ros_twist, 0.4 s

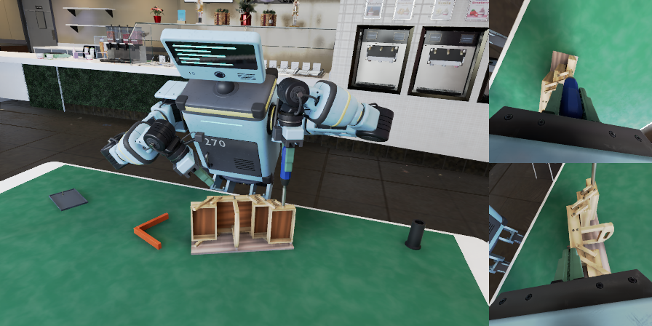R 444 68 952, -34 57 -74, 87 50 -2, 2. L 423 302 1036, 0 0 -100, 90 43 0, 28. Base. Camera 1278 437 1386, -89 -27 -38, -31 95 3

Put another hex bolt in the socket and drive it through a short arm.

right_twist: {linear: {x: -0.013, y: 0.111, z: -0.055}, angular: {x: 0.10, y: 0.03, z: 0.02}}
right_gripper: {position: 0.000}
left_twist: {linear: {x: 0.000, y: 0.000, z: 0.000}, angular: {x: 0.00, y: 0.00, z: 0.00}}
left_gripper: {position: 0.000}
cmd_vel: {linear: {x: 0.000, y: 0.000}, angular: {z: 0.000}}
